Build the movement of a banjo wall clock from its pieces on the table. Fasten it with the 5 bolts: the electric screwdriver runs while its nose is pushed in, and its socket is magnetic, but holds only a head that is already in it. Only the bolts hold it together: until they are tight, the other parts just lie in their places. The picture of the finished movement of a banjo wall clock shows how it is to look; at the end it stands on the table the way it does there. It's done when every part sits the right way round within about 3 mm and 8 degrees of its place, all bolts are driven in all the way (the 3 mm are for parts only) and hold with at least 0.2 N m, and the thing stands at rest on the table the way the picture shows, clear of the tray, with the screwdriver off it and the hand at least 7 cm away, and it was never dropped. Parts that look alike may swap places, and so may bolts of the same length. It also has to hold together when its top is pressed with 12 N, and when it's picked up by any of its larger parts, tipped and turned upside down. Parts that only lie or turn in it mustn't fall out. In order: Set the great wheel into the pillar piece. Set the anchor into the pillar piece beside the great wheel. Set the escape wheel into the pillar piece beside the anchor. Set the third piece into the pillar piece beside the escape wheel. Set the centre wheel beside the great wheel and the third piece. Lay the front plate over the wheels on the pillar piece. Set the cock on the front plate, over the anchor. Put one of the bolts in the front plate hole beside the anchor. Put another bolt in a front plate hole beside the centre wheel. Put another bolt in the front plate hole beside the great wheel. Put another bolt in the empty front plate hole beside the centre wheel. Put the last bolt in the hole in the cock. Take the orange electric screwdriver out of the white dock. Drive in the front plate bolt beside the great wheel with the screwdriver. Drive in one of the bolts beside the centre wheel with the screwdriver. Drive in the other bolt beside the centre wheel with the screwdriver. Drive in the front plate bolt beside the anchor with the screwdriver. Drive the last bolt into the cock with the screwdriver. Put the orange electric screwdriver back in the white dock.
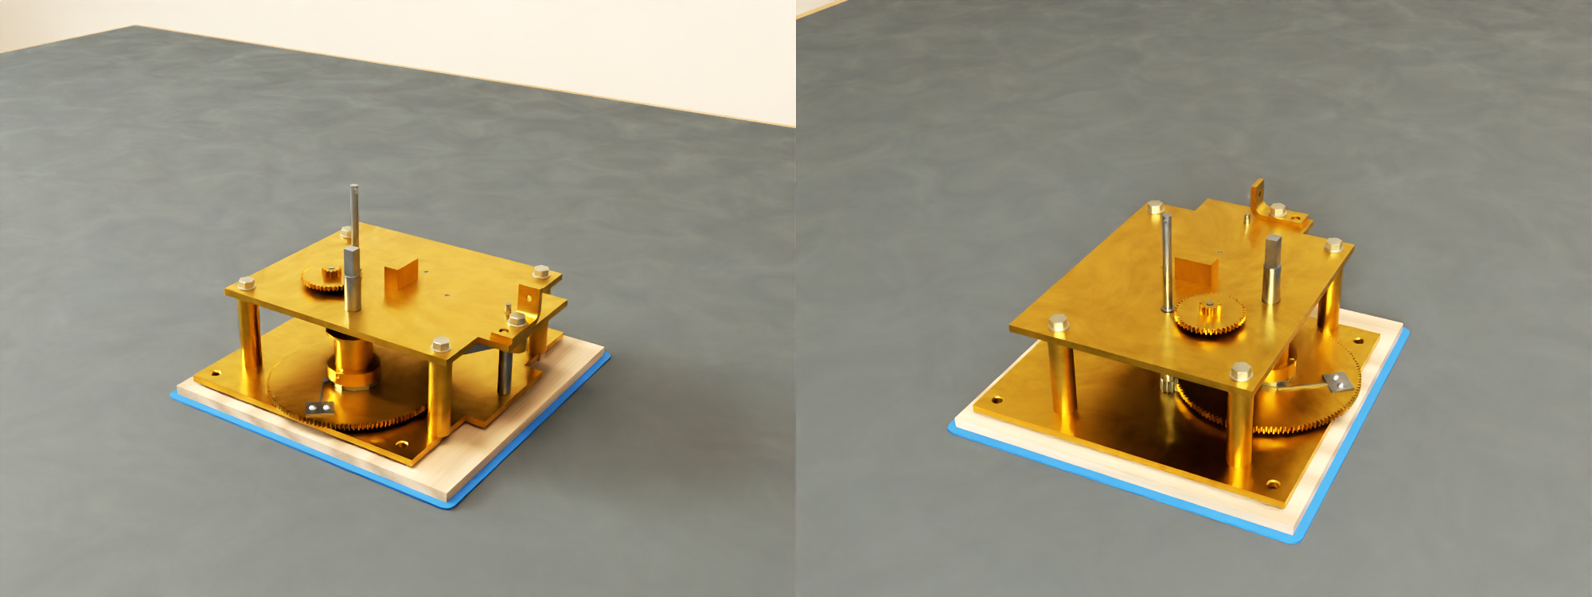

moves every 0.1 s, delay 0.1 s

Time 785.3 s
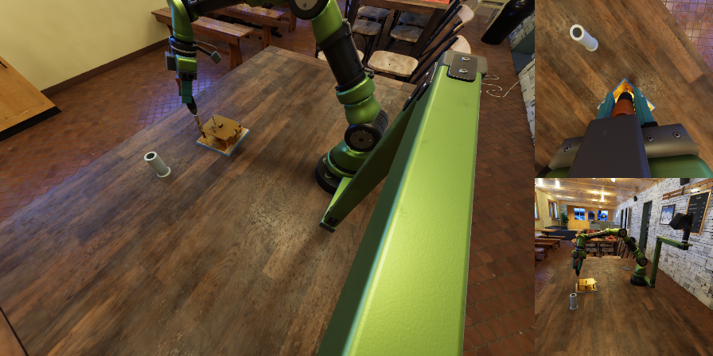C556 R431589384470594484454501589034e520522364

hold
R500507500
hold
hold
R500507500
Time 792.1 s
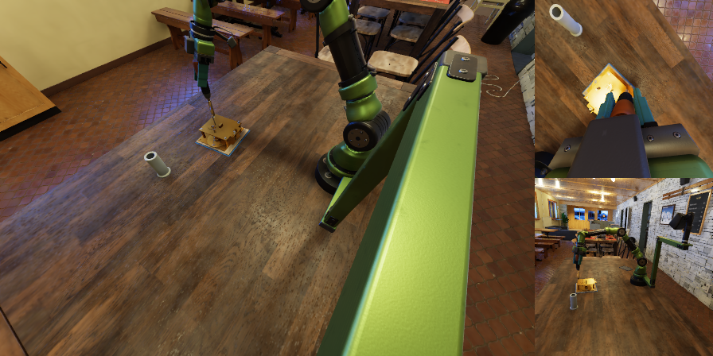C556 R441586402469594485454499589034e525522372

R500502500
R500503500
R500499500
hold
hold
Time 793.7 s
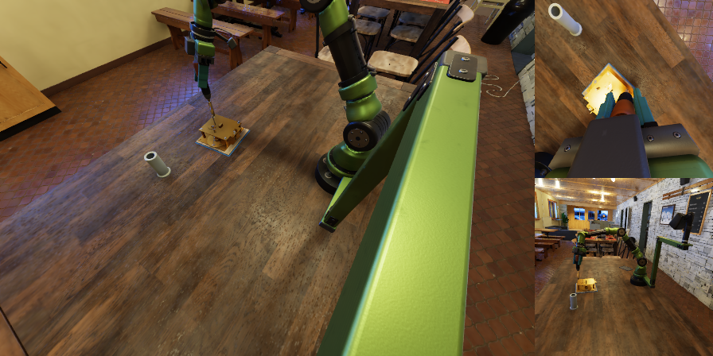C556 R441586402469594485454499589034e525522372

hold
hold
hold
hold
hold
hold
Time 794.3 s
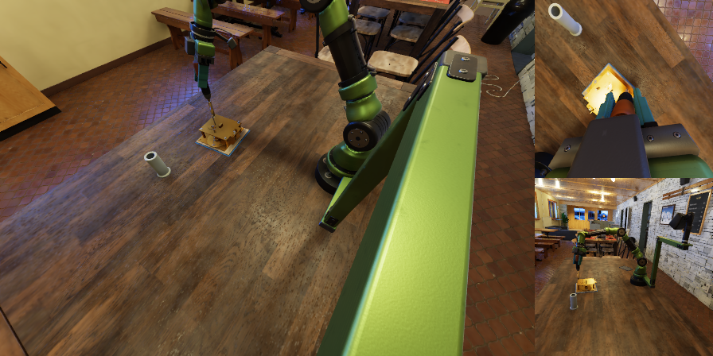C556 R441586402469594485454499589034e525522372

hold
hold
hold
hold
hold
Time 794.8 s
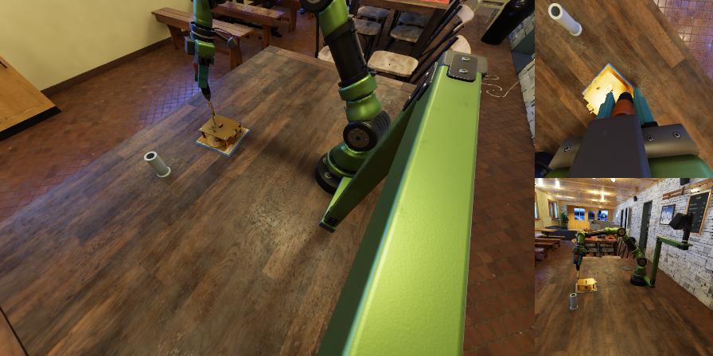C556 R441586402469594485454499589034e525522372

hold
hold
hold
R500500500
hold
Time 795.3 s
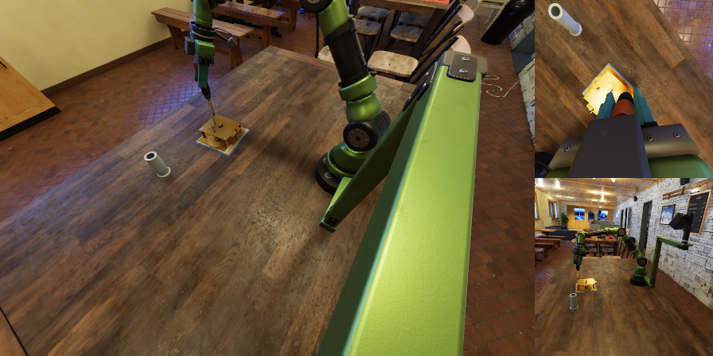C556 R441586402469594485454499589034e525522372

R500501499
hold
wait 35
R500501499
hold
R500500499
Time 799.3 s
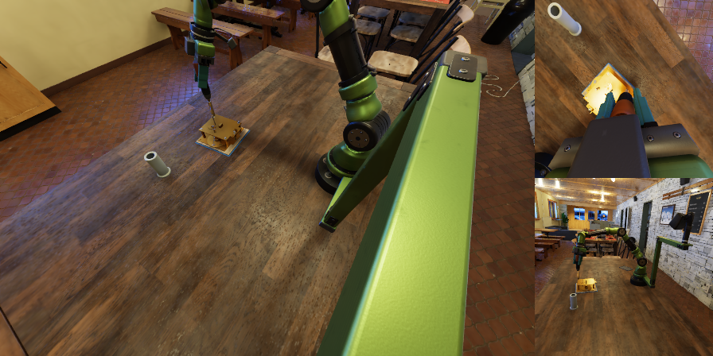C556 R441587402469594486454498589034e526522372

hold
hold
hold
hold
hold
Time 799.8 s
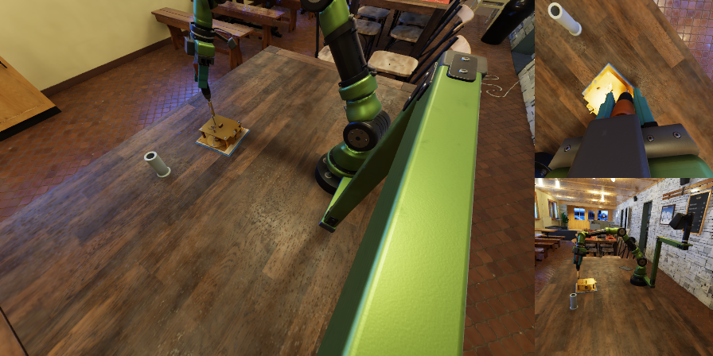C556 R441586402469594486454499589034e526522372

hold
hold
hold
hold
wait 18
R500503499
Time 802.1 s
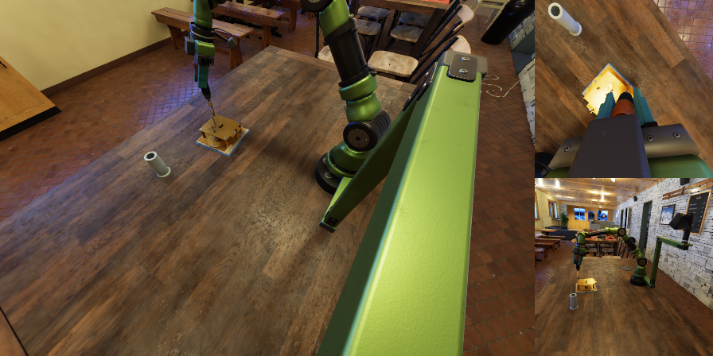C556 R441586402469594486454499589034e526522372

R500504499
R500505499
R500505499
R500506499
hold
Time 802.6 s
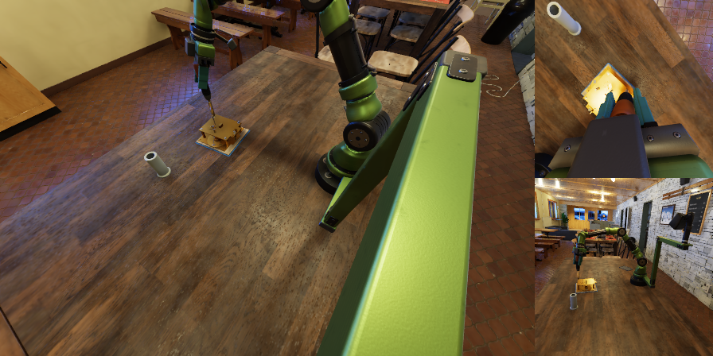C556 R441587402469594486454498589034e526522372

R500505499
R500506499
hold
hold
R500506499
hold
R500507499
hold
hold
hold
hold
R500506499
hold
hold
R500507499
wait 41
R500506499
R500503499
R500500499
R500497500
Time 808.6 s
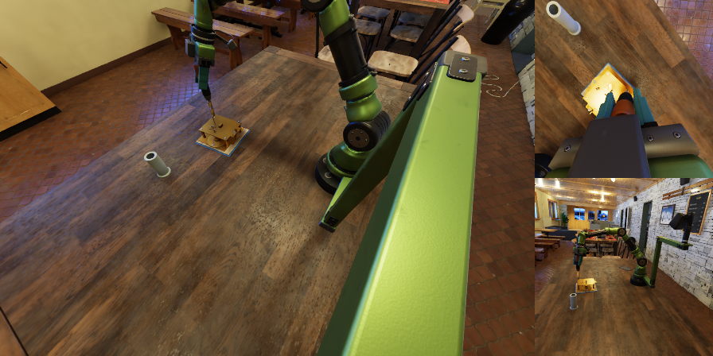C556 R441587402469594486454498589034e526522372

R500495500
R500493501
R500491501
hold
R500497501
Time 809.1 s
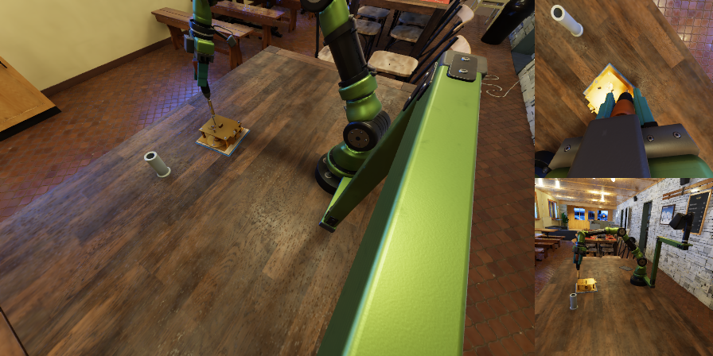C556 R441585402469594485454499589034e526522372

hold
hold
hold
hold
hold
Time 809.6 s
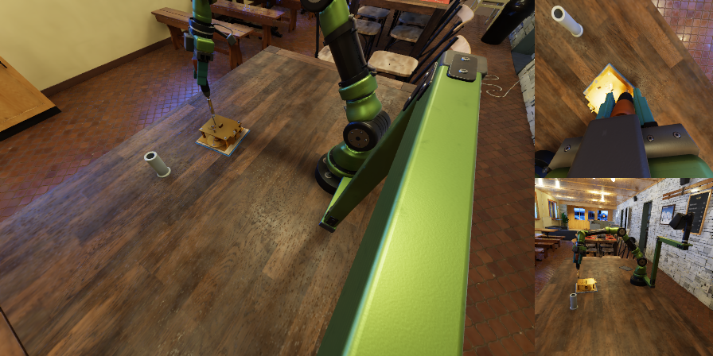C556 R441584402469594485454499589034e526522372

hold
hold
hold
hold
hold
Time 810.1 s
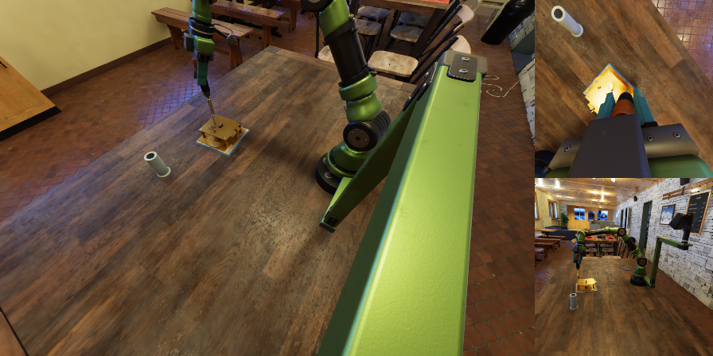C556 R441584402469594485454499589034e526522372

hold
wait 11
R500500500
R500502500
R500503499
R500503499
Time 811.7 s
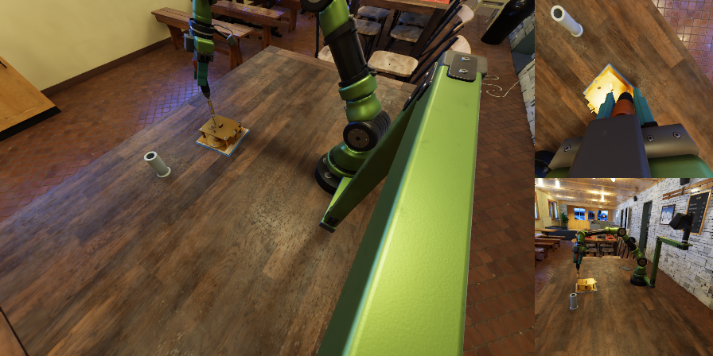C556 R441585402469594485454499589034e526522372

R500502500
R500502500
hold
hold
R500500500
R500501500
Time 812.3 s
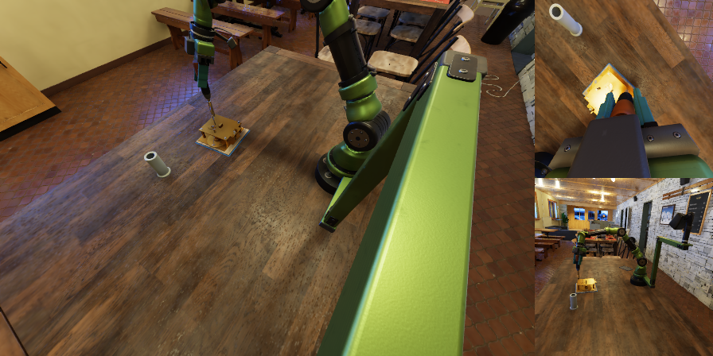C556 R441586402469594485454499589034e526522372

hold
R500501500
hold
R500499500
hold
hold
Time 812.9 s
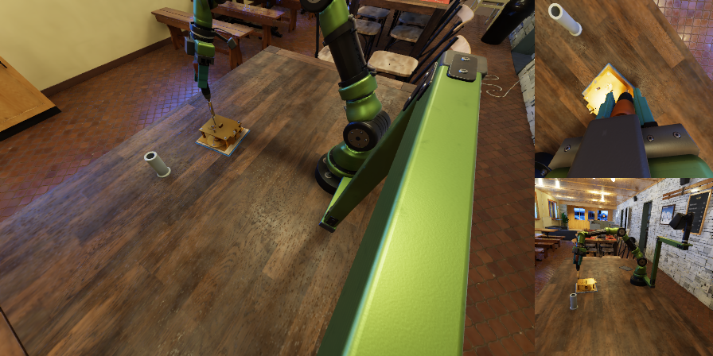C556 R441586402469594485454499589034e525522372

hold
hold
hold
hold
hold
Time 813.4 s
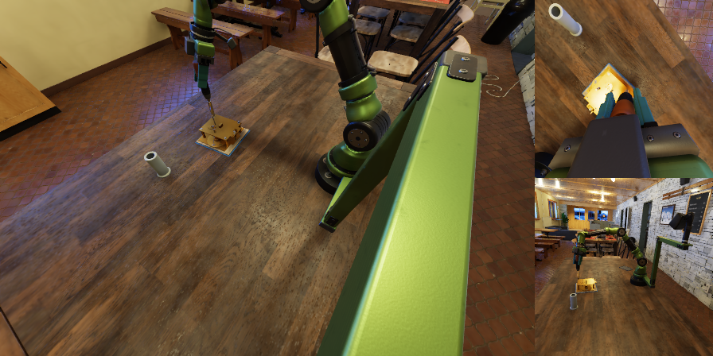C556 R441586402469594485454499589034e525522372

hold
hold
hold
hold
hold
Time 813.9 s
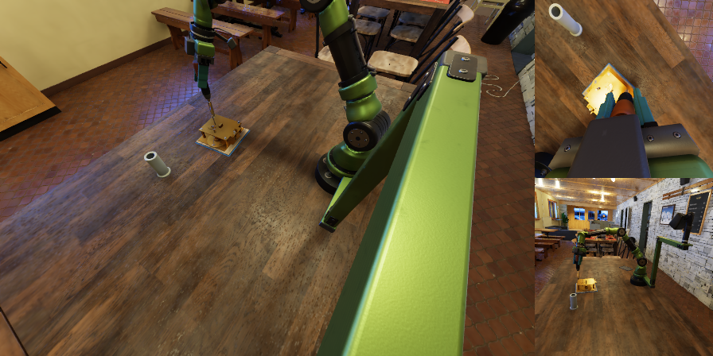C556 R441586402469594485454499589034e525522372

hold
hold
hold
hold
hold
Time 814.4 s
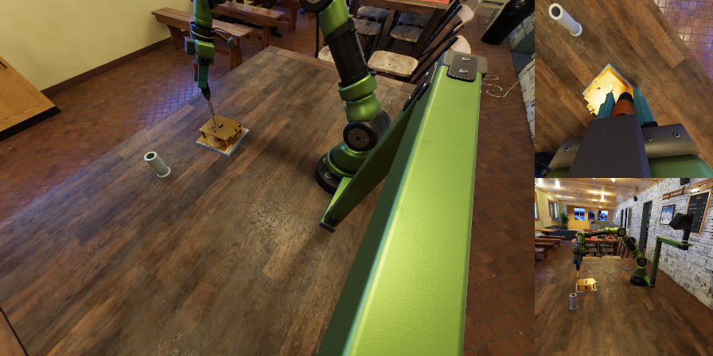C556 R441586402469594485454499589034e525522372

hold
hold
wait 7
R500501500
R500503500
R500505500
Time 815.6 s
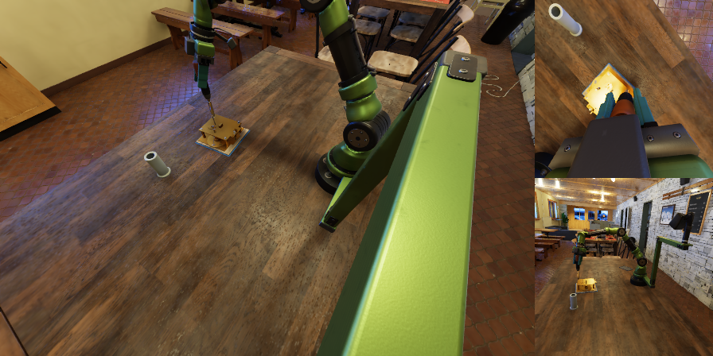C556 R441586402469594485454499589034e525522372

R500506500
R500506500
hold
R500506500
hold
R500506500
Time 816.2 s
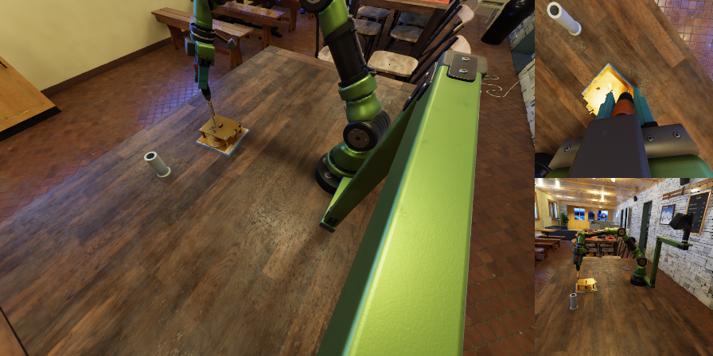C556 R441587402469594485454499589034e525522372

R500507500
hold
hold
R500507499
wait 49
R500504500
R499501500
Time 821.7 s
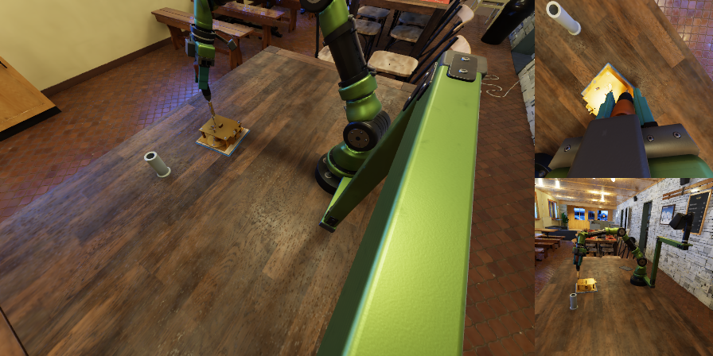C556 R441588402469594486454499589034e525522372

R500498500
R500496500
R500494500
R500491500
R500493500
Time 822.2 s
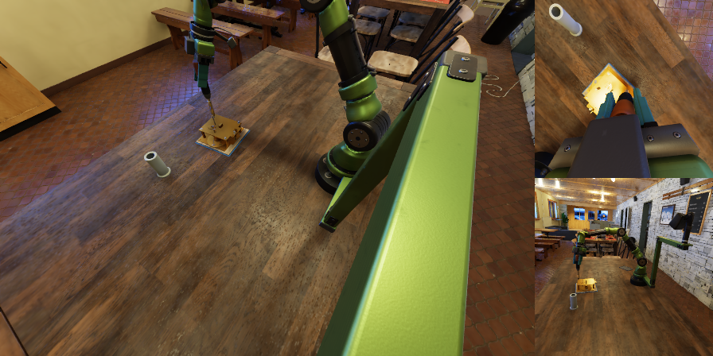C556 R441586402469594485454499589034e525522372

hold
R500499500
hold
hold
hold
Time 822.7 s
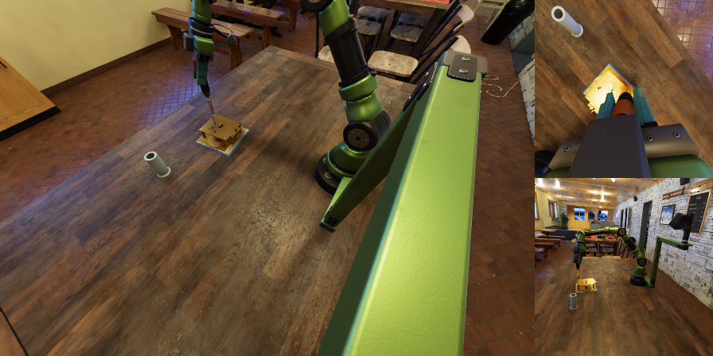C556 R441584402469594485454499589034e526522372

hold
hold
hold
hold
hold
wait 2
